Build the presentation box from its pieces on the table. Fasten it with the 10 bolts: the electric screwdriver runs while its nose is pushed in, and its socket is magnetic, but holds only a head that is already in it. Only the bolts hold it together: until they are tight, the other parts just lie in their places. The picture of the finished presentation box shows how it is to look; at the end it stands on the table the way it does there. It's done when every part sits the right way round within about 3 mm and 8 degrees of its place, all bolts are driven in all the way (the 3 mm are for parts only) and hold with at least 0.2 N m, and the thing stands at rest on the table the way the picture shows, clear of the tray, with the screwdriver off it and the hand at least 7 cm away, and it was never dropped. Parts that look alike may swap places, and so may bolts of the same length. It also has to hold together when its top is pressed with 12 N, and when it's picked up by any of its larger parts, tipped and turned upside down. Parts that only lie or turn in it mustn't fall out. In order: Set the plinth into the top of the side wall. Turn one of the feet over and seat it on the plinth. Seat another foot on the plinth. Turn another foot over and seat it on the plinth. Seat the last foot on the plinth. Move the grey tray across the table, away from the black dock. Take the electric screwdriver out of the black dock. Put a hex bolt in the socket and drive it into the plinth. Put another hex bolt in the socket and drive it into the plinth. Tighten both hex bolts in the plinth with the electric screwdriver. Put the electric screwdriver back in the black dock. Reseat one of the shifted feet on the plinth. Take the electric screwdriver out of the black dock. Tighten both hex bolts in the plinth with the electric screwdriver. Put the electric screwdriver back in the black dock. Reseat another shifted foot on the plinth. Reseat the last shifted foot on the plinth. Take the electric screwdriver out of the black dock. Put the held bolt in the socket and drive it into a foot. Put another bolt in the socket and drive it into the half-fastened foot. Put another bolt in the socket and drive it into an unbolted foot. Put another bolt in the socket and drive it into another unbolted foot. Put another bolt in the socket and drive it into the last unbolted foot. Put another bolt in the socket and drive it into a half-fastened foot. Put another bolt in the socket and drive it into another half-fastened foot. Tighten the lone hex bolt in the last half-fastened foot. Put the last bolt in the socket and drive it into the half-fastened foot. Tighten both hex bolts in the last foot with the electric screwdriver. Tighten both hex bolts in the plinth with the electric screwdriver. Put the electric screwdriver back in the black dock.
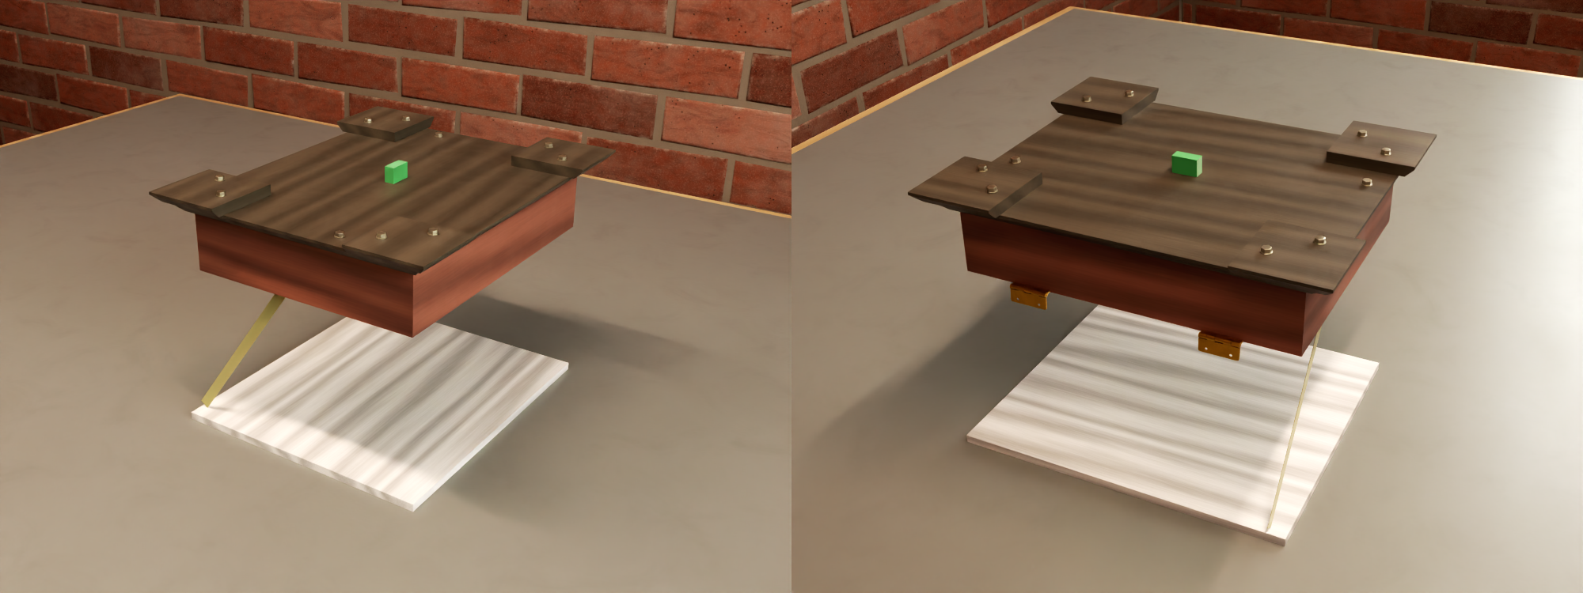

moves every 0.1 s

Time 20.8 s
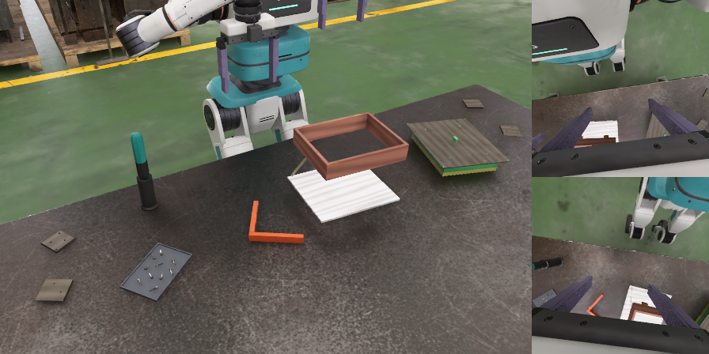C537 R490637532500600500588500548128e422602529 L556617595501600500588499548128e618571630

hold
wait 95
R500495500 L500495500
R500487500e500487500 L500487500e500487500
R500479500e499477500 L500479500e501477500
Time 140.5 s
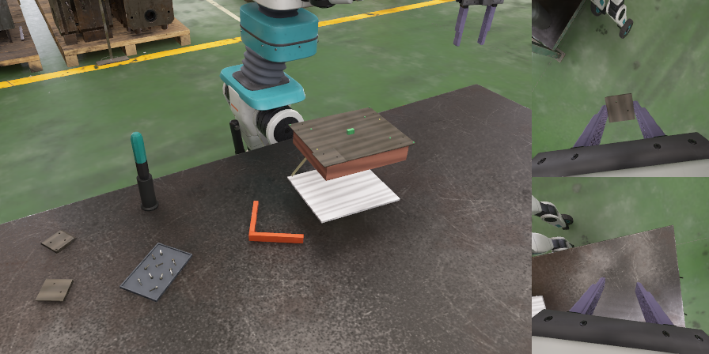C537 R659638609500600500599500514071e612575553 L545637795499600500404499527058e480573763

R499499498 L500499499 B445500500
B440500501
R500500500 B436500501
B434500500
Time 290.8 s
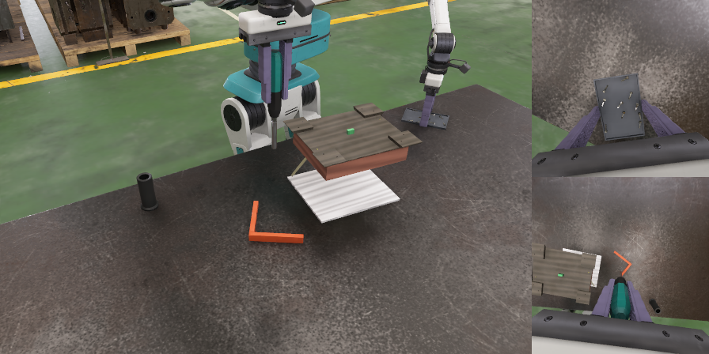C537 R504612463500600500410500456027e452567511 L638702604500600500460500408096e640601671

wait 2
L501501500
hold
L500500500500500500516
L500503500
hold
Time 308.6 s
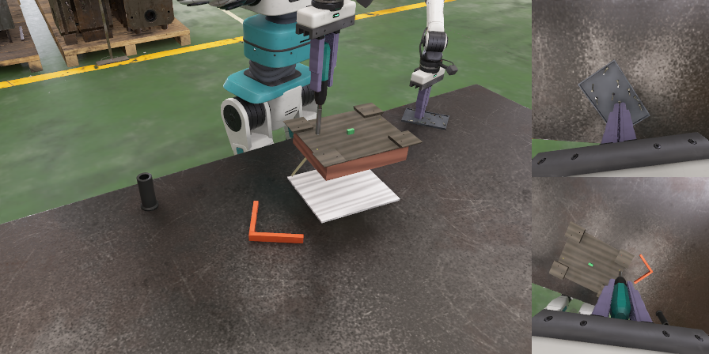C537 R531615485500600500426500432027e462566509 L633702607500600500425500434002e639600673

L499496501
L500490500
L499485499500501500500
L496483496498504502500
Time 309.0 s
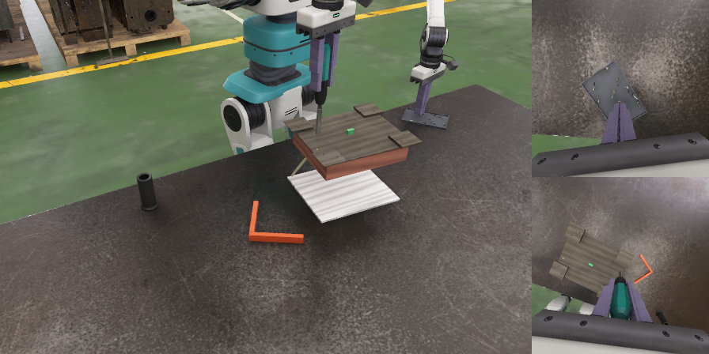C537 R531615485500600500426500432027e462566509 L632697607499600500424499435002e640598675

L491483492495508505500
L483483486491513509500
L476482480487518511500
L473482477484520511500e499497510
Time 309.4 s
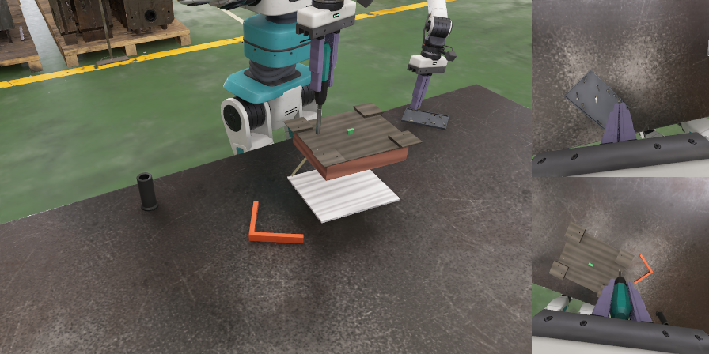C537 R531615485500600500426500432027e462566509 L624689600484598486413479455002e639597679

Re500500501 L472482476483520511500
L473481477482519510500
L473480477481519509500
L473480477479519508500
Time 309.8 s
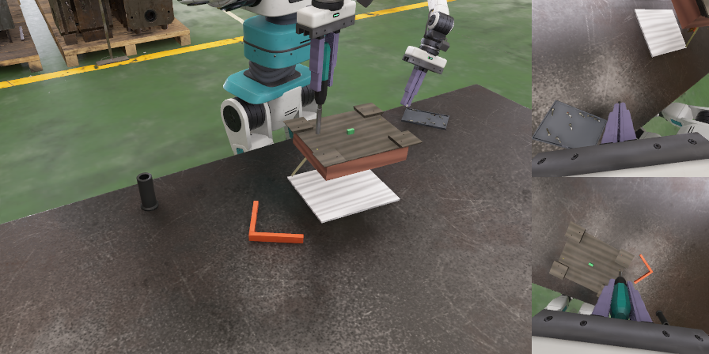C537 R531615485500600500426500432027e462566509 L612680589464587467409459491002e638597682

L474479476478518507500
L474480477478517506500
L474480477477516505500
L474479477475515505500
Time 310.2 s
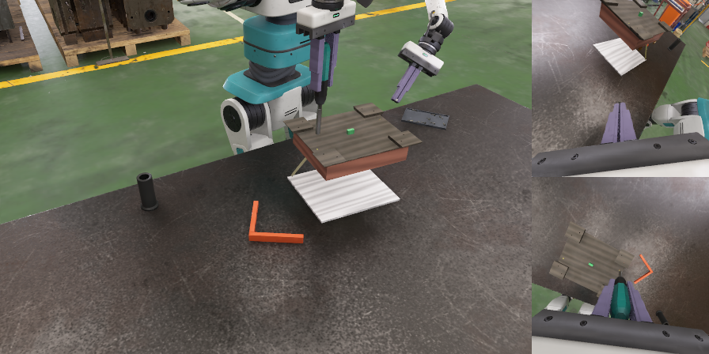C537 R531615485500600500426500432027e462566509 L600671579446569452416454529002e638601683

L475478478475514504500
L476478479474512503500
L476478478473511502500
L476478478473510501500
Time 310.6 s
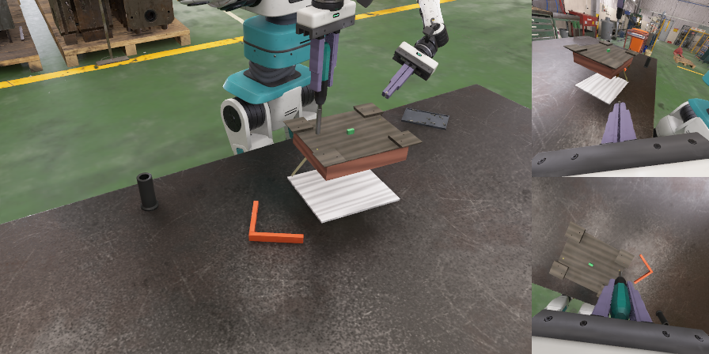C537 R531615485500600500426500432027e462566509 L589662569434545440426469559002e636609682

L475478479473509501500
L475478480473507501500
L478479482474505501500
L484484487481503500500
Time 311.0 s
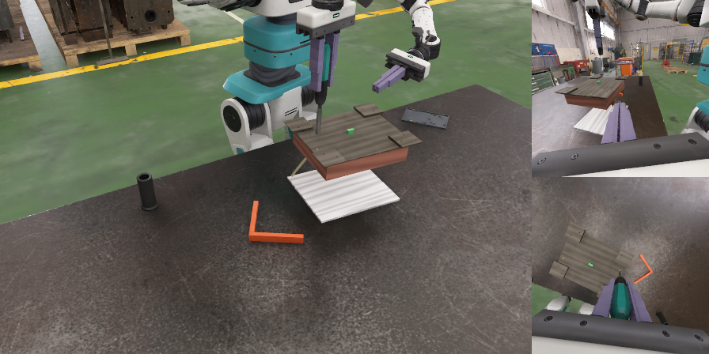C537 R531615485500600500426500432027e462566509 L579652561427519435433494574002e632622679

L490490492488501500500
L496495497494500500500
L499499500498500500500
hold
hold
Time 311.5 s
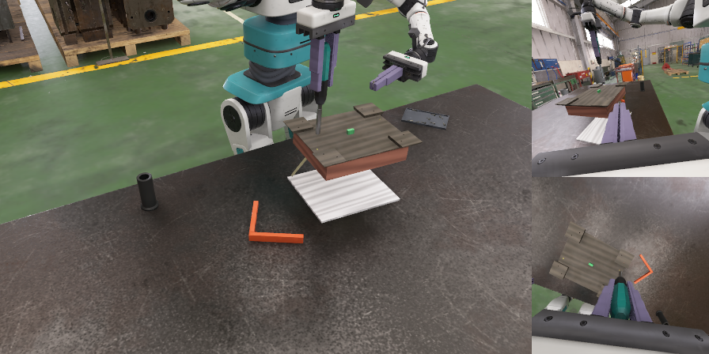C537 R531615485500600500426500432027e462566509 L578650560427514433433500574002e630626678

L500500500
R500498500
R500496501
R502494505
R507494511
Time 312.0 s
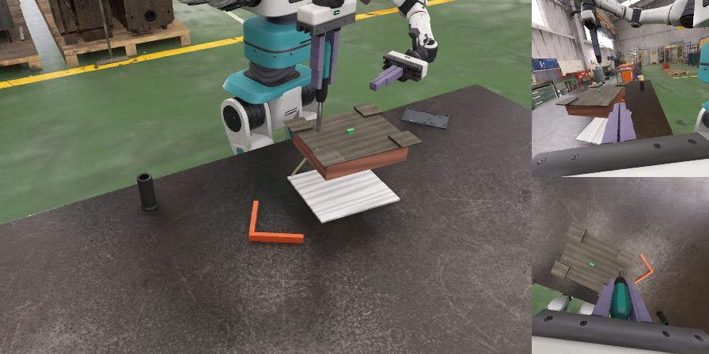C537 R531614486500600500426500432027e463566510 L577650560427514434433500574002e630626678

R512494519
R518495528
R522496535
R524497539
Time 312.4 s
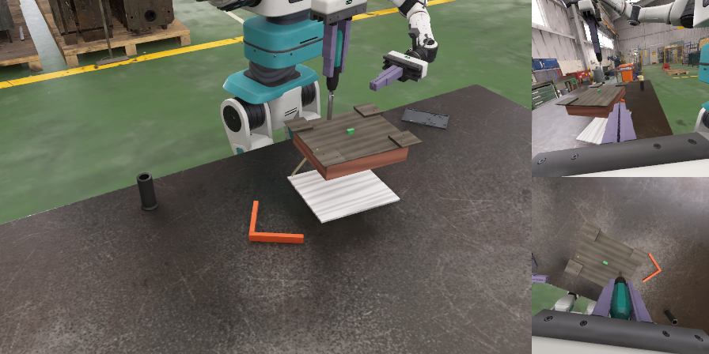C537 R540612499500600500426500432027e467564510 L578650560427514434433500574002e630626678

R526497541
R527498542e522489503
R527499543
R527499542
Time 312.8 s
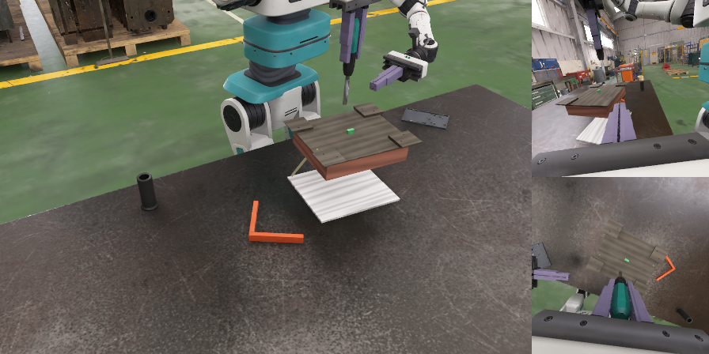C537 R552612518500600500426500432027e477559511 L578650560427514434433500574002e630625678

R526499541
R526497541
R526497541e530488512
R526497542
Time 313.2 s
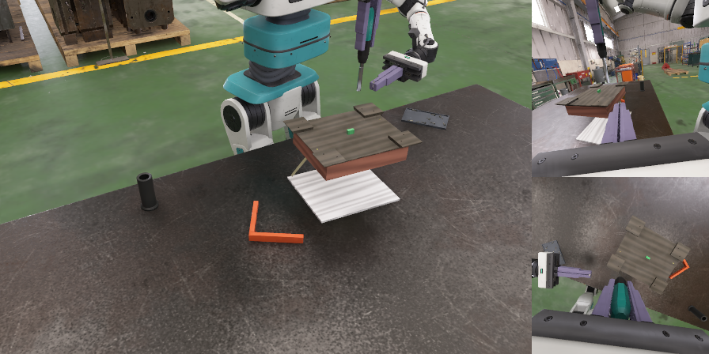C537 R563611536500600500426500432027e491555515 L577650560427514434433500574002e630626678

R525498542
R526498541
R525498538
R520500532
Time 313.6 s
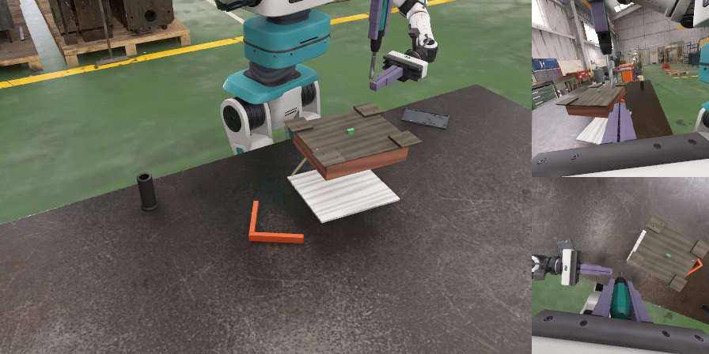C537 R574611554500600500427500432027e505552522 L578650560427514434433500574002e630626678

R514502524
R507503515
R502502508
hold
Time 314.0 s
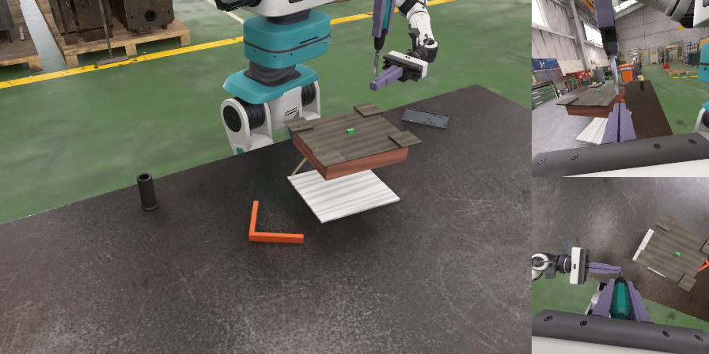C537 R577612559500600500426500432027e511551526 L578650560427514434433500574002e630626678

hold
R500500500
hold
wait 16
R500501500
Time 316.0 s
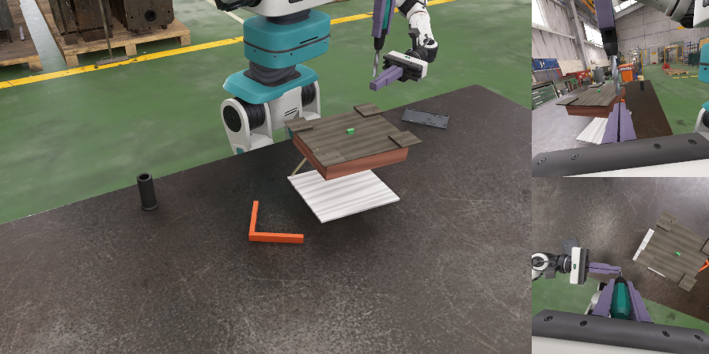C537 R577612559500600500426500432027e511551525 L578650560427514434433500574002e630626678

R501504500
R500507500
R500508500
R500507500 L500499500
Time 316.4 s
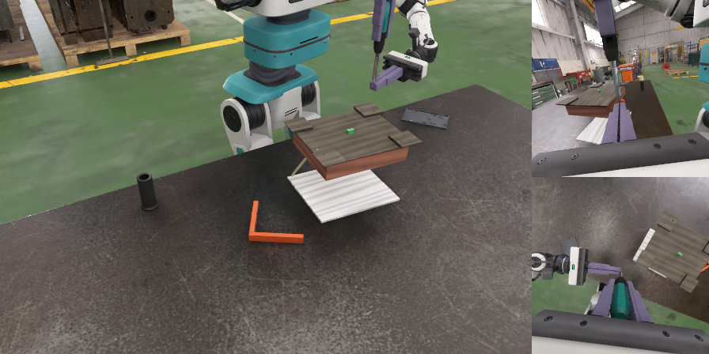C537 R577615559500600500427500432027e511552525 L578650560427514434433500574002e630626678

R500506500
R500505500
R500505500
R500505500
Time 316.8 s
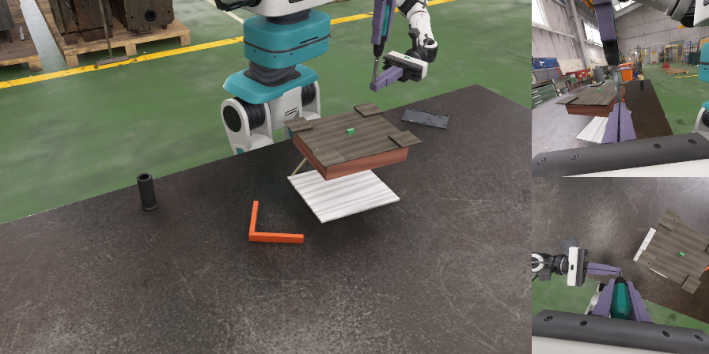C537 R577617559500600500427500432027e511553524 L578651560427515434433500574002e630625678

hold
R500503501
hold
R500503500
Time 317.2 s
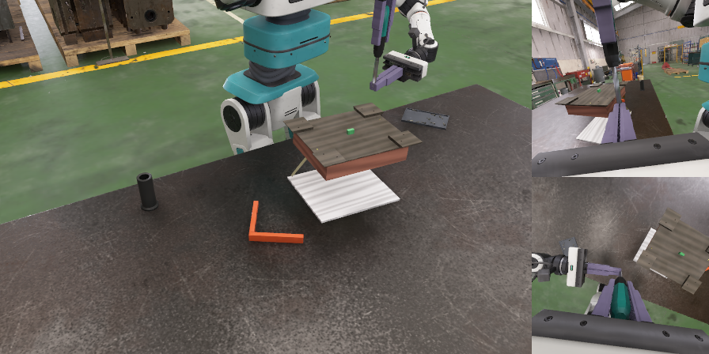C537 R577618559500600500426500432027e511553524 L578651560427515434433500574002e631625678

hold
R500501500
R500499501
R500498501
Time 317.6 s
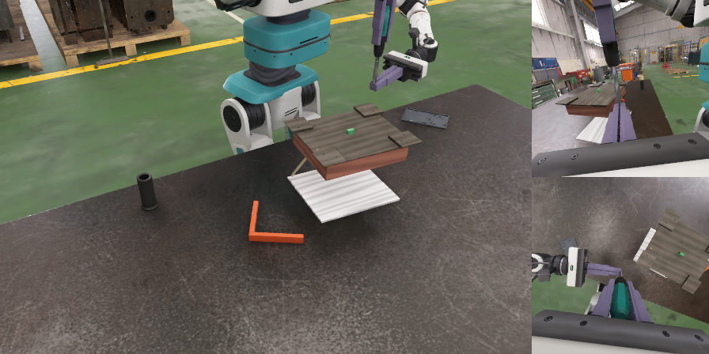C537 R578617559500600500426500432027e511553525 L578651560427515434433500574002e631625678

R500498501
hold
hold
hold
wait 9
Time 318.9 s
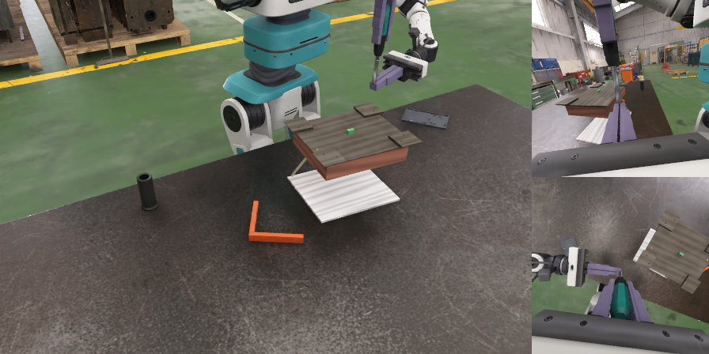C537 R578617560500600500426500432027e512553525 L578650560427514434433500574002e630626678

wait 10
L500500500500500500515
L500500500500500500511
hold
hold
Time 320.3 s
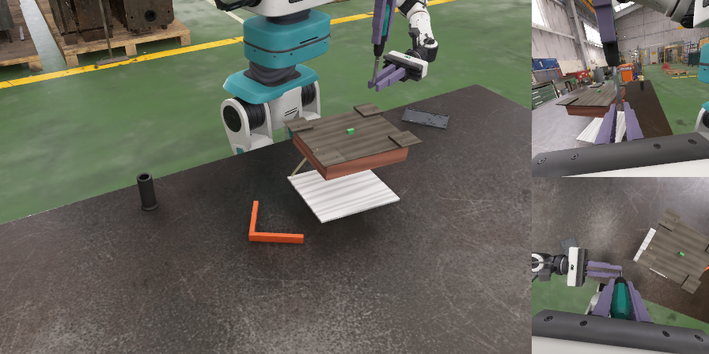C537 R578617560500600500426500432027e511553525 L578650560427514434433500574017e630625678

R500498500
R500497500 L500500501
R500495500 L503500503
R499492500 L507501506503500500500
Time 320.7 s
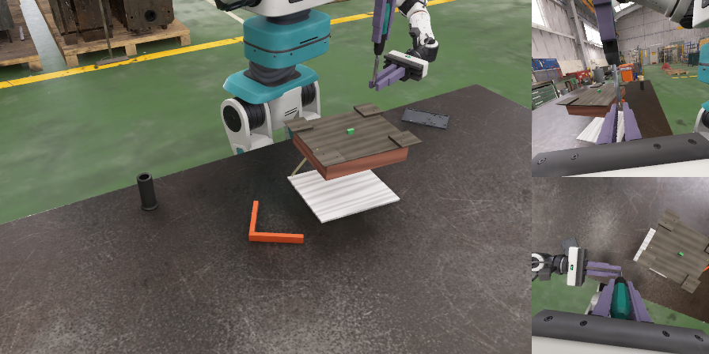C537 R578616560500600500426500432027e511553525 L579650560427514434433500574013e630625678

R498490498500497500500 L512505510507499499496
R496491492500490500500 L519512515514498498500
R493493485500482500500 L525520519520497497500
R487497477500471500500 L529525523525495495500
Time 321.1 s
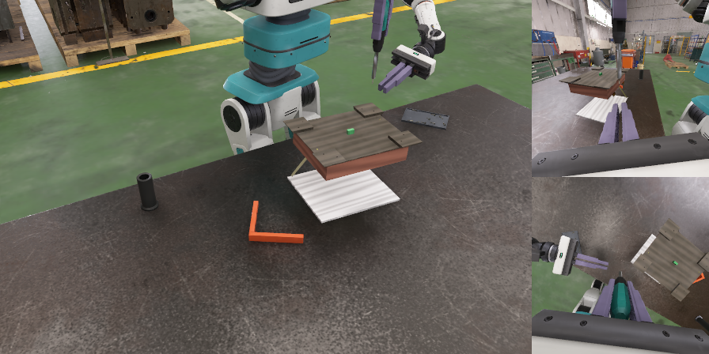C537 R575613555500600500442500418027e509553523 L588657568430533437430484569007e633617682

R481501470500462500500e477511482 L532527526529493494500e509466508
R478503465500456500500 L533528527530491494500
R478504463500453500500 L533528526529489493500
R477504465500453501500 L533527526528488492500
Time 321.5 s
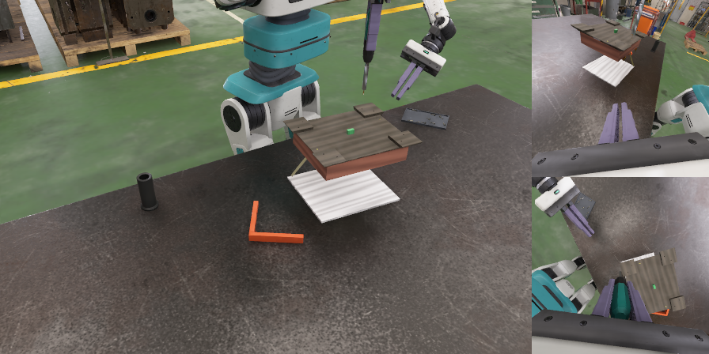C537 R566614539501600500506500400027e498560515 L602669579444565449418466546007e636605685

R477502466500453501500 L533525527527486492500
R478502465500452500500 L534525528526484491500
R478503463500452500500e473512490 L536525530526484489500
R477503462499452500500 L536524531525483488500
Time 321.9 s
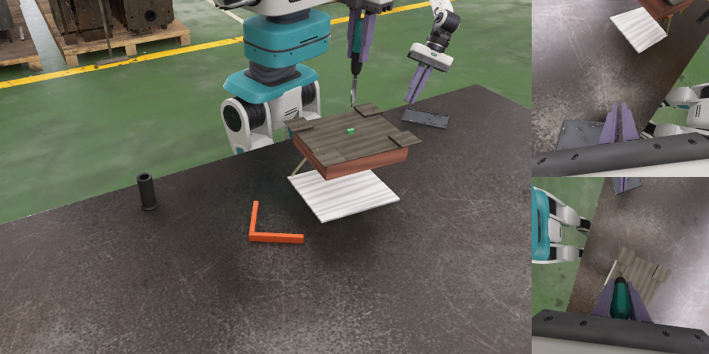C537 R556616523500600501571500430027e486567509 L618680592465589469406467512007e637599685

R477503462499452500500e472504496 L534524531523482487500
R477503463500452501500 L533525530521481487500
R477501463500453500500e477506498 L532525528519482486500
R478502462499452500500 L529522523515484487500e503499486
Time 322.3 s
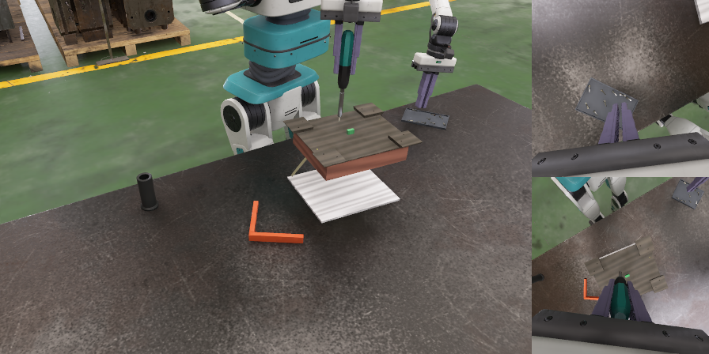C537 R546617506500600501600500495027e474570507 L633691605490599492403489478007e638598681

R478503461499452500500 L522517518511488489500
R478503463500453501500 L513512511507493493500
R478503465500455501500 L505509506504496497500
R481504470499461500500
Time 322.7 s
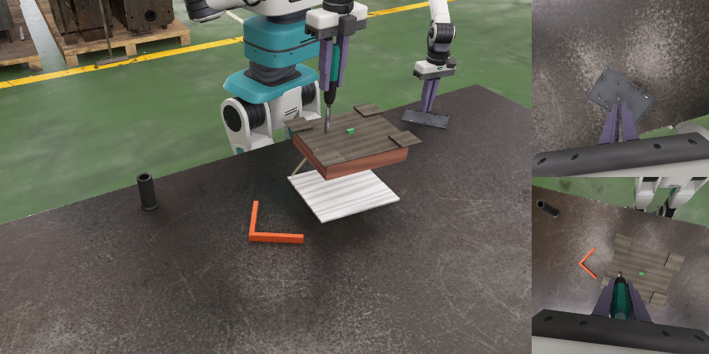C537 R536619491500600501580500560027e467574507 L638696609499600500406500467007e639599678

R486506478499470500500 L500501501
R492505487499482500500
R496503494499491500500
R498501498
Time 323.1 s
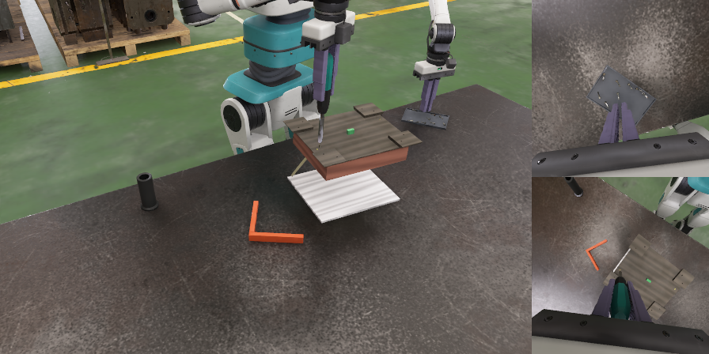C537 R533621485500600500563501578027e464576507 L638696609499600500406500467007e639599678

hold
hold
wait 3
R501499500
R501500500
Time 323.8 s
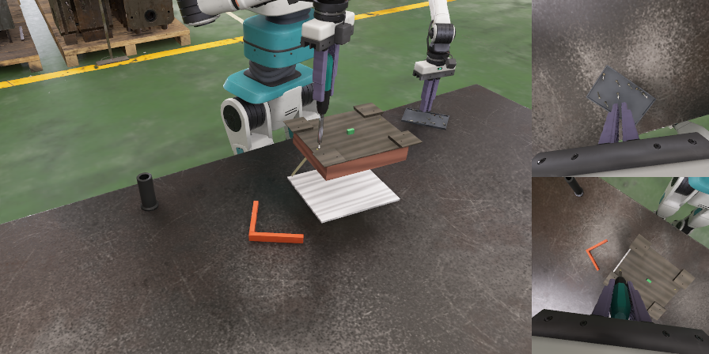C537 R533622485500600499563501577027e464576507 L638696609499600500406499467007e639599678

R500501500
R500502500
R500502500
R500502500
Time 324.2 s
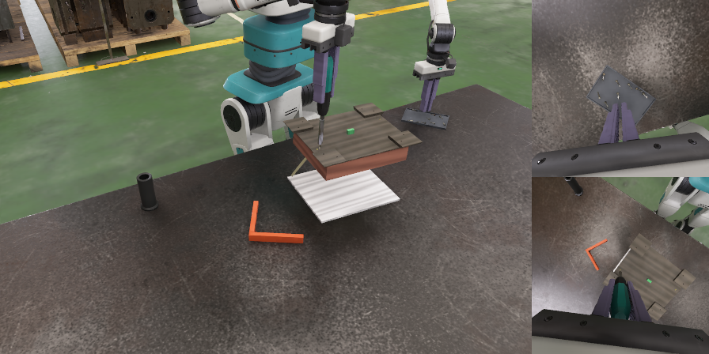C537 R533623485500600499563501577027e464577507 L638696609499600500406499467007e639599678

hold
hold
R500499500
hold
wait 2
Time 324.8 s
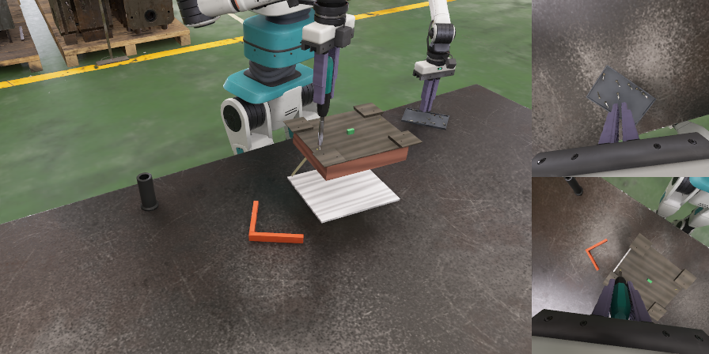C537 R533623485500600499563501577027e464577507 L638696609499600500406499467007e639599678

hold
hold
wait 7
R500500500
hold
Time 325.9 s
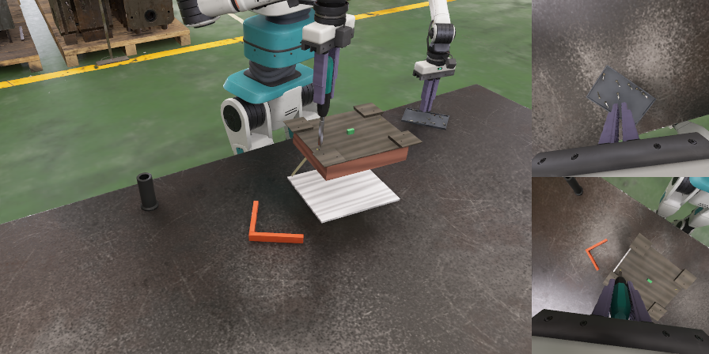C537 R533623485500600499563501577027e464577507 L638696609499600500406499467007e639599678

R500501500
hold
hold
hold
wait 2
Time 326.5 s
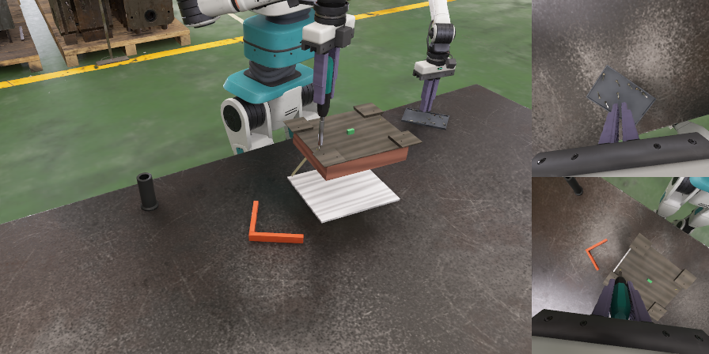C537 R533623485500600499563501577027e464577507 L638696609499600500406499467007e639599678

hold
hold
hold
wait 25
R500500500
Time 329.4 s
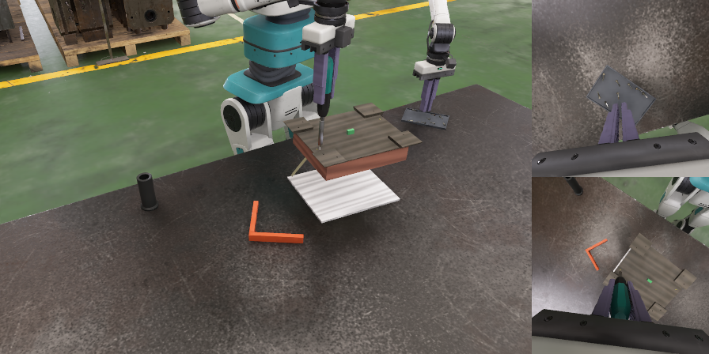C537 R533623485500600499563501577027e464577507 L638696609499600500406499467007e639599678

R500499501 L501502499
L502504497
R499498501 L502505495
R497497502 L502506493
